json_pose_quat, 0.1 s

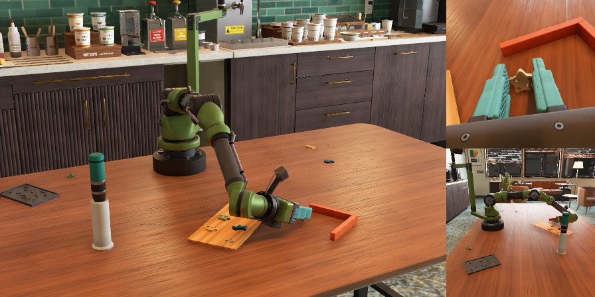R 443 -290 29, 47 81 -35, 86 -50 0, 29. Camera 664 -1599 605, -29 91 -30, 95 31 0
{"arm": {"position": [0.443, -0.290, 0.029], "rotation": [0.285, -0.714, -0.409, -0.492], "gripper": 0.029}}

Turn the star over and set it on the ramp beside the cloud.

{"arm": {"position": [0.440, -0.295, 0.028], "gripper": 0.027}}
